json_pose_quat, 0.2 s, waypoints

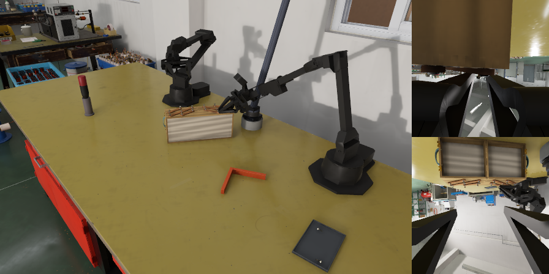R 197 -277 222, 35 88 -32, -93 37 -2, 66. L 199 -16 139, 82 -44 -36, 47 88 0, 15. Camera 1002 781 664, -58 -64 -50, -74 67 1
{"right": {"position": [0.197, -0.277, 0.222], "rotation": [0.485, -0.463, 0.669, 0.320], "gripper": 0.066}, "left": {"position": [0.199, -0.016, 0.139], "rotation": [0.548, 0.202, 0.801, -0.136], "gripper": 0.015}}

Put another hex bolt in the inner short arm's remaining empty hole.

{"left": {"position": [0.197, -0.014, 0.142], "rotation": [0.549, 0.202, 0.800, -0.131]}}
